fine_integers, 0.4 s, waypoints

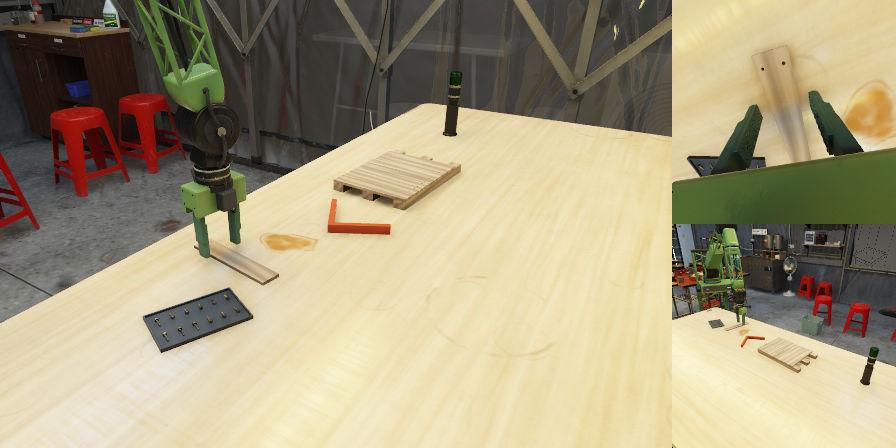R 770 68 17, -1 0 -100, 95 31 -1, 62. Base. Camera 514 -780 506, 46 76 -45, 85 -52 0
76976,6802,1735,-18466,-25353,126,6195,0,0,0

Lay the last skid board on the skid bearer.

77048,6684,264,-18445,-25358,112,6195,-1,-3,0
